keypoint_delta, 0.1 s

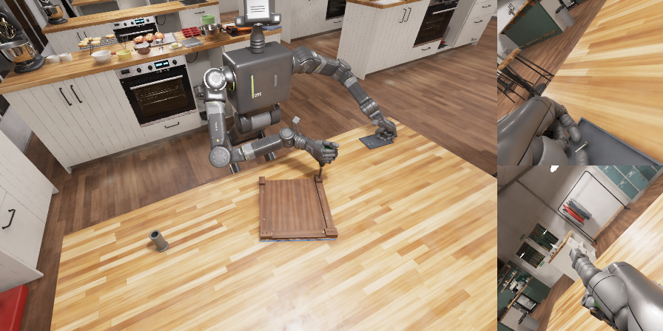R 323 629 737, 100 1 4, 4 1 -100, 0, tips 65 95 80, 22 44 73, 5 43 74, -12 42 73, -29 46 75. L 680 848 1031, 10 99 -3, -97 10 23, 3, tips 17 -33 106, 18 -60 108, 7 -44 74, -10 -40 66, -21 -39 59. Base. Camera 850, -5 69 72, 100 7 0

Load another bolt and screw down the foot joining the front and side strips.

R500499500500501500500501500t498500500i500500497m500501497r500500497l500499498 L500502500504500499495501501t500500500i500500500m500500500r500500499l500500499 B500500500
